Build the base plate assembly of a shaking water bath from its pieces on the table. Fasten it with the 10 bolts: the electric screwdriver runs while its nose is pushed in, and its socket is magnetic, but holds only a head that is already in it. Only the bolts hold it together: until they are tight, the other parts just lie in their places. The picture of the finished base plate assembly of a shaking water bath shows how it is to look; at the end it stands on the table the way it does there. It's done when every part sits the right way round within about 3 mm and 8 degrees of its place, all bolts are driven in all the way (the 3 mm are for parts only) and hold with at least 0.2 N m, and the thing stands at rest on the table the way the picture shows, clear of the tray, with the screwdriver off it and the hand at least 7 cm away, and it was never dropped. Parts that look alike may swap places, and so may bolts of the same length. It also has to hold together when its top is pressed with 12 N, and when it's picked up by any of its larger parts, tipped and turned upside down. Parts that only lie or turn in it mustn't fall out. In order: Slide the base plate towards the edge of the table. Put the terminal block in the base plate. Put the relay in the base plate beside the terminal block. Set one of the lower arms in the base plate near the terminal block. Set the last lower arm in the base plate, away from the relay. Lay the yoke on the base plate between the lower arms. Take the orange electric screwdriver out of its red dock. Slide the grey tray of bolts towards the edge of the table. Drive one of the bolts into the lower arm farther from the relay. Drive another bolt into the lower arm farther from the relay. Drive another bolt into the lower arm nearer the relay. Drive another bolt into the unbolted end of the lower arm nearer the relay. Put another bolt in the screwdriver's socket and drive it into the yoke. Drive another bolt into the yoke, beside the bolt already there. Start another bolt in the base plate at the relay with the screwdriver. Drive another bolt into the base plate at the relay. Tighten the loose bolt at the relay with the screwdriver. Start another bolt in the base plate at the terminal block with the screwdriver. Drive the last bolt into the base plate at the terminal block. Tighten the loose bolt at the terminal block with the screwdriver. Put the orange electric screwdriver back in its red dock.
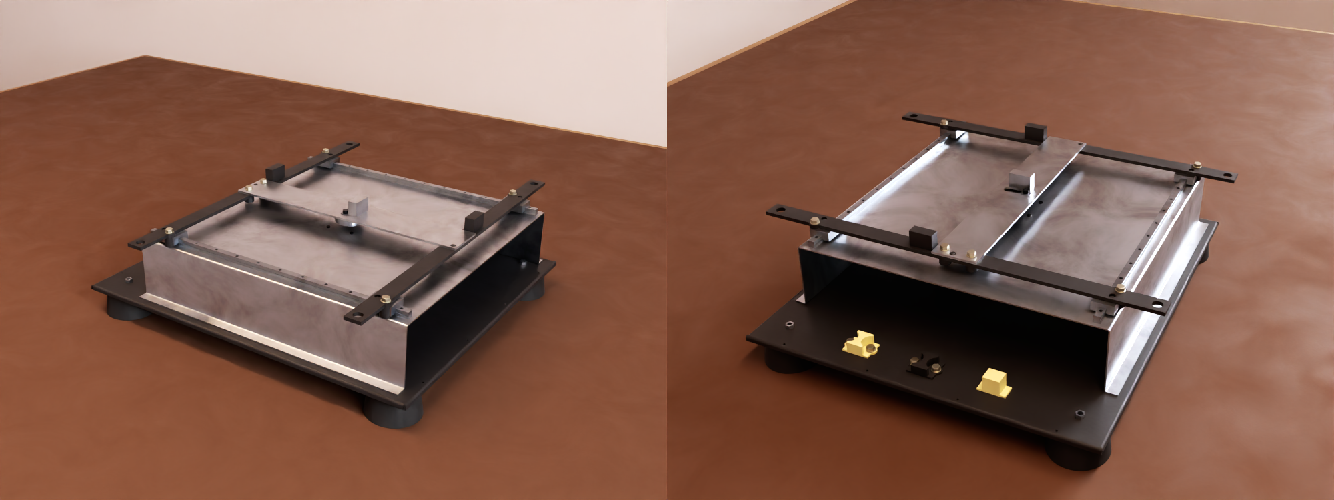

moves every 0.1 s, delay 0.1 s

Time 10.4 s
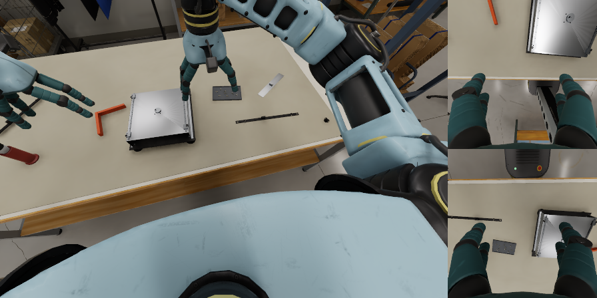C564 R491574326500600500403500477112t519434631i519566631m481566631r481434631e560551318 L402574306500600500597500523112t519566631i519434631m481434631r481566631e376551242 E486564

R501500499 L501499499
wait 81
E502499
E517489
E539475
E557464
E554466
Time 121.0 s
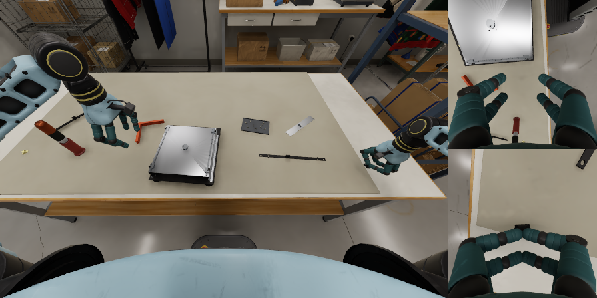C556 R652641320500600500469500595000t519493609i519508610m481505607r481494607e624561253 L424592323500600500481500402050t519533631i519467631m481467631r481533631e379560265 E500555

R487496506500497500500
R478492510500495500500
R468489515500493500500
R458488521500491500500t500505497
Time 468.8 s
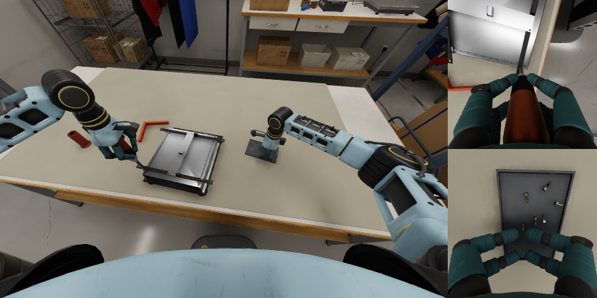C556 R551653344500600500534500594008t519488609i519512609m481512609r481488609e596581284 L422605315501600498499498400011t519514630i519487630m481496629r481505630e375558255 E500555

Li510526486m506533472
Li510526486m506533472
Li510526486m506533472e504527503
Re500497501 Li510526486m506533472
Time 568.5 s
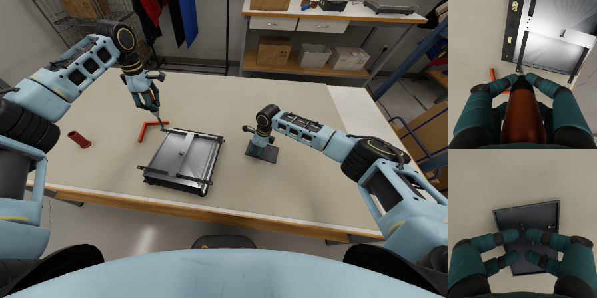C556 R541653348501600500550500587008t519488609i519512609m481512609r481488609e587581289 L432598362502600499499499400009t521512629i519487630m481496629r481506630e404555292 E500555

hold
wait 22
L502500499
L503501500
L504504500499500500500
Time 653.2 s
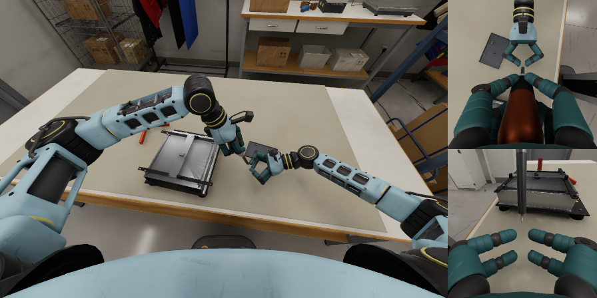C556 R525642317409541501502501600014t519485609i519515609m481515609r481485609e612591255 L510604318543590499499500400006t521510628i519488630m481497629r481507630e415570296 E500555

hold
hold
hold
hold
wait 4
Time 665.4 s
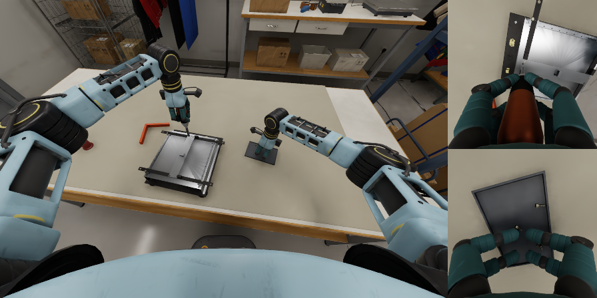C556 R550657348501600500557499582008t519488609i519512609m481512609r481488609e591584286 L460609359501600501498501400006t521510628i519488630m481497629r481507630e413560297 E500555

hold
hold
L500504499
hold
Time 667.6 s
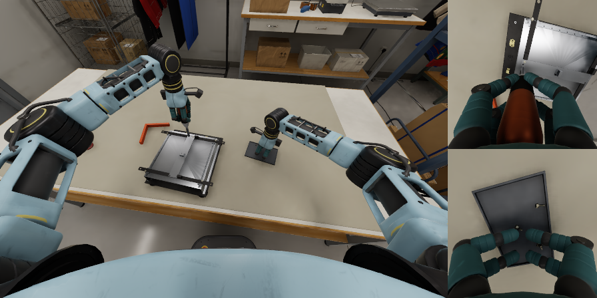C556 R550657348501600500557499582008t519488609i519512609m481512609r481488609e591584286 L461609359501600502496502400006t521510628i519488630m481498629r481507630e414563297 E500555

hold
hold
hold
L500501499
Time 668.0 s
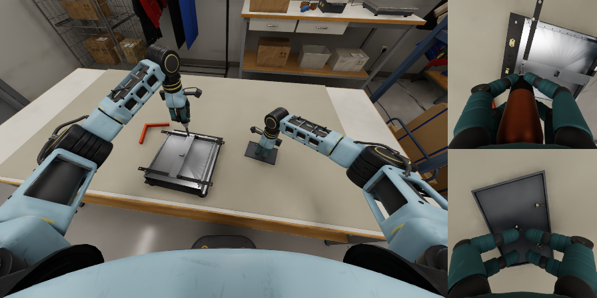C556 R549657348501600500557499582008t519488609i519512609m481512609r481488609e591584286 L460609358502600502499502400006t522509628i519488630m481498629r481507630e418575296 E500555

L500499499
L500495499
L499492498e499492502
L499491498
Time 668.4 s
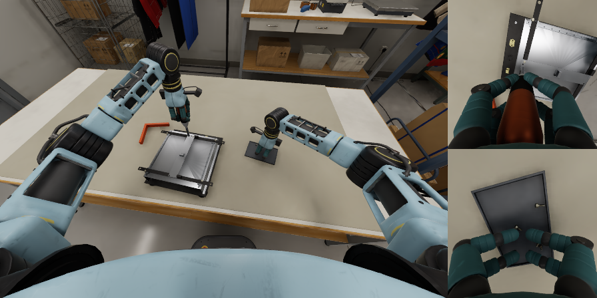C556 R549657348501600500557500582008t519488609i519512609m481512609r481488609e591584286 L460608358502600501499501400006t522509628i519488630m481498629r481507630e419574296 E500555

L499489497e497489502
hold
hold
hold
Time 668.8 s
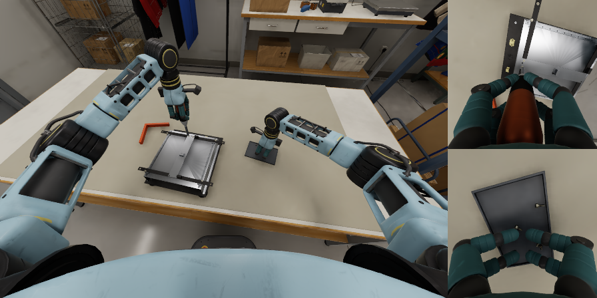C556 R550657348501600500557499582008t519488609i519512609m481512609r481488609e591584286 L460606358502600501499501400006t521510628i519488630m481498629r481507630e417572296 E500555

hold
hold
hold
hold
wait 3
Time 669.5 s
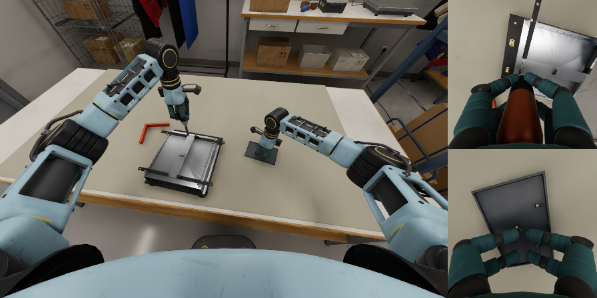C556 R550657348501600500557499582008t519488609i519512609m481512609r481488609e591584286 L460606358502600501499501400006t521510628i519488630m481498629r481507630e417572296 E500555

L500498499
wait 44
R500496499 L500496499
R500491499500499500500 L500492499
R500484499500496500500 L500486498e500491502
R500477500500492500500 L501480494e497486502
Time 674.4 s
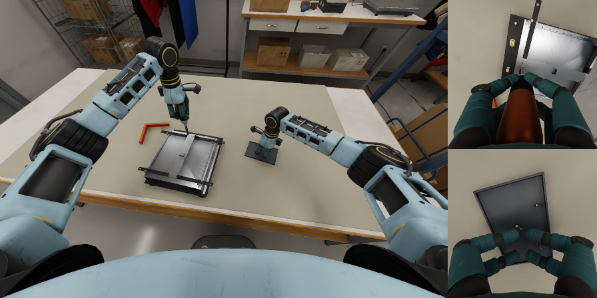C556 R550654348501600500556500583008t519488609i519512609m481512609r481488609e592583286 L460604358502600501499501400006t521510628i519488630m481498629r481507630e417570296 E500555

R500474501500485500500 L503476487e491483500
R501474502500476500500 L505475478e486481498
R501480503500466500500 L508478468e480480494
R500487505500459500500 L512483459e477478492
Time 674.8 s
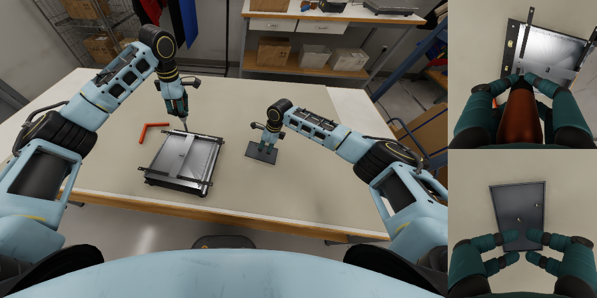C556 R550646348501600500538499592008t519488609i519512609m481512609r481488609e593580286 L461597353501600502499502400006t521510628i519488630m481498629r481507630e414566296 E500555

R499494505500453500500e493492506 L514488452e476479490
R498498505500449500500 L514492448e478480489
R499500505500448500500 L513493450e482483490
R500503505500451500500 L512495455
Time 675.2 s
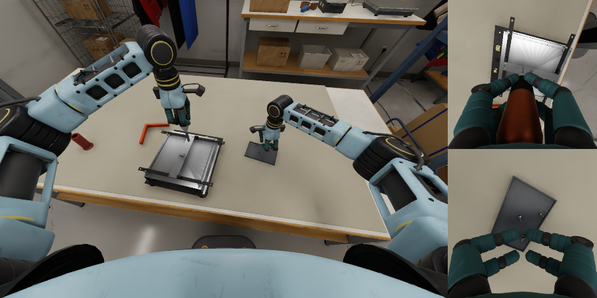C556 R549646351500600500482500598008t519488609i519512609m481512609r481488609e592578288 L466594338501600503499503400006t521510628i519488630m481497629r481507630e406560293 E500555

R500508504500456500500 L510496464
R500516502500463500500 L508498474
R500521501500472500500 L505499484
R500524499500482500500
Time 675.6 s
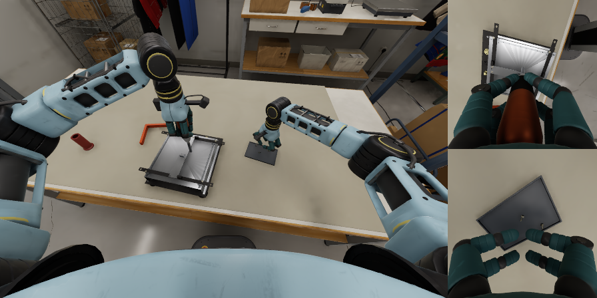C556 R550650352500600500436500577008t519488609i519512609m481512609r481488609e590578289 L469594326502600502499502400006t521510628i519488630m481497629r481507630e402558291 E500555

R499521499
R500517499501497500500
R500510500
hold
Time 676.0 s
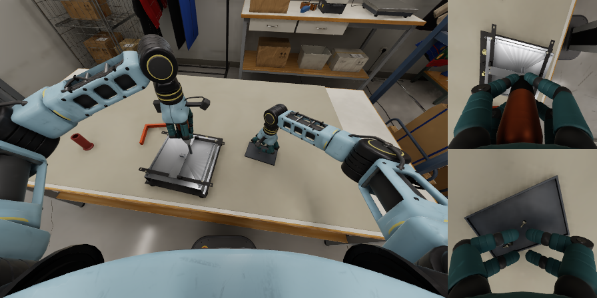C556 R549657353500600500428500569008t519488609i519512609m481512609r481488609e587581289 L469594325502600501499501400006t521510628i519488630m481497629r481507630e402558291 E500555

hold
R501499498500500500500
hold
hold
R500499499
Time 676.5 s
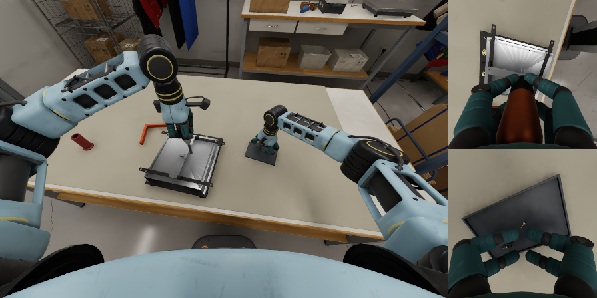C556 R550658353500600500428500569008t519488609i519512609m481512609r481488609e587581289 L469594325502600501499501400006t521510628i519488630m481497629r481507630e402558291 E500555

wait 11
R500500499
R500502499500501500500
R500506499501502500500
R500510498501503499500
R501512498501503499500
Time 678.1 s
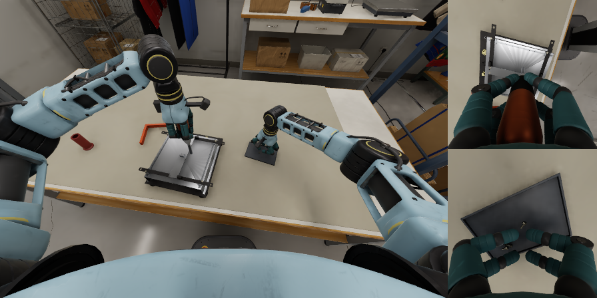C556 R550659353500600500428500570008t519488609i519512609m481512609r481488609e587582289 L469594325502600501499501400006t521510628i519488630m481497629r481507630e402558291 E500555

R500512498501503499500
R500509499
R500507499
hold
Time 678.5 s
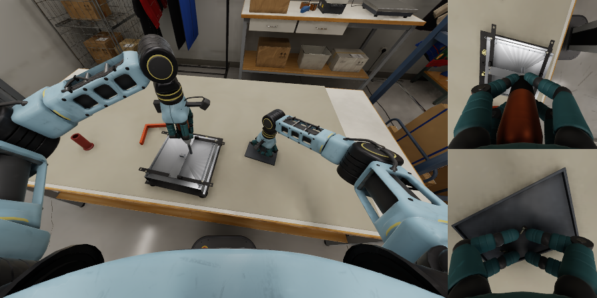C556 R550662353501600501431500572007t519488609i519512609m481511608r481488609e586583289 L469594325502600501499501400006t521510628i519488630m481497629r481507630e402558291 E500555

R500506499
Rt500504501i500496501m500496501r500504501
R500506499
Rm500496501r500504501
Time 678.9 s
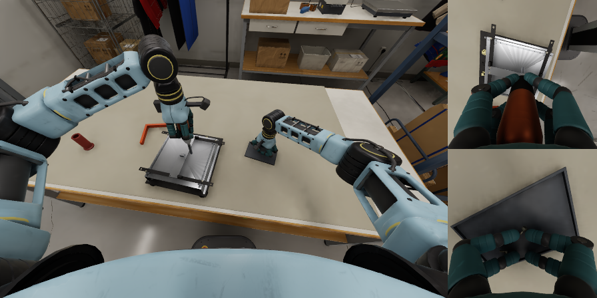C556 R550663353501600501431499572005t519490608i519511608m481511608r481489608e585584290 L469594326502600501499501400006t521510628i519488630m481497629r481507630e403558292 E500555

Rt500503501i500497501m500496501r500504501
R501505498t500503502i500497502r500504501
R501504498t500501500i500498499m500497499r500503499
Rm500497498
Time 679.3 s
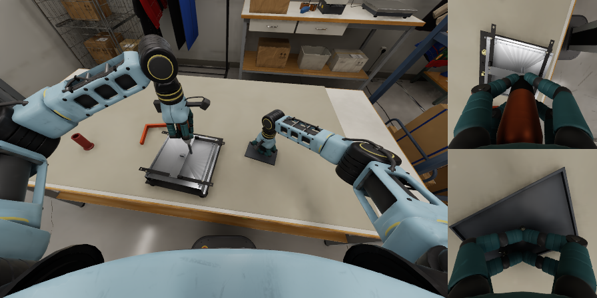C556 R550663353501600502431499572000t518495608i519506608m481506608r481494608e585584290 L469594326502600501499501400006t521510628i519488630m481497629r481507630e403558292 E500555

R501504499t500501499i500497498m500496498r500504498
Ri500497499
R501502498
hold
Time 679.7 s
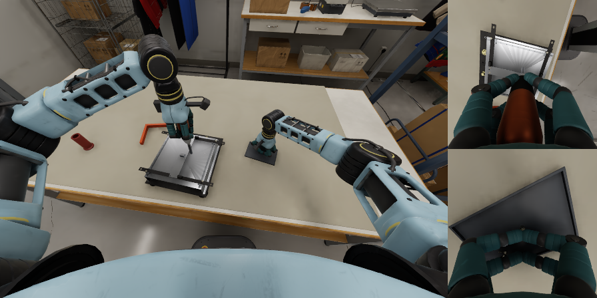C556 R550663353501600501431500572000t518495607i519505607m481506608r481494608e585584289 L469594326502600501499501400006t521510628i519488630m481497629r481507630e403558291 E500555

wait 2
R501501498t500501500
hold
R500500498
hold
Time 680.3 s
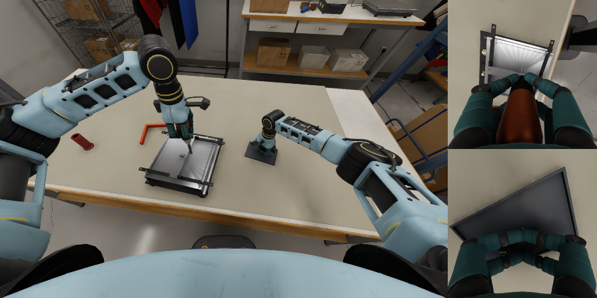C556 R550663353501600501431500572000t518495607i519505607m481506608r481494608e586584289 L469594326502600501499501400006t521510628i519488630m481497629r481507630e403558291 E500555

hold
R501499499
hold
R500498499
R500498498t500502499i500497498m500495497r500504497
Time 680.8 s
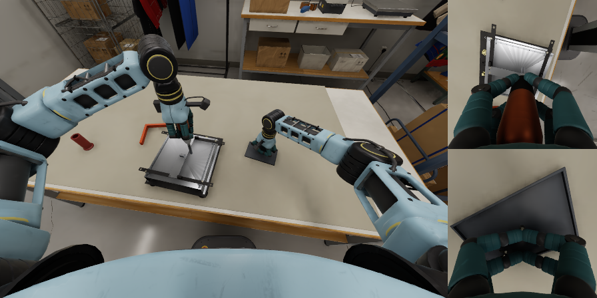C556 R550662353501600501431500572000t518495608i519505608m481506609r481494609e586584289 L469594325502600501499501400006t521510628i519488630m481497629r481507630e402558291 E500555

R500497498i500496498r500505497
Rt500503498i500496497m500494496r500506496
Ri500495497m500493496
Rt500504498i500494496m500493495r500507495
